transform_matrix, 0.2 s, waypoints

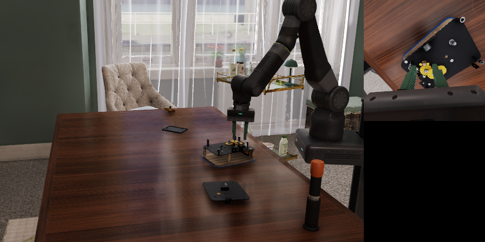R 454 139 865, 0 -4 -100, 100 -8 0, 34. Base. Camera 583 1813 1403, 7 -96 -27, -100 -7 1
matrix: 0.078 0.997 0.000 0.454 0.996 -0.078 -0.044 0.139 -0.044 0.003 -0.999 0.865; gripper: 0.034
base: 0.000 0.000 0.000

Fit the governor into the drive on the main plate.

matrix: 0.083 0.997 -0.002 0.454 0.996 -0.083 -0.029 0.137 -0.029 0.000 -1.000 0.863; gripper: 0.032
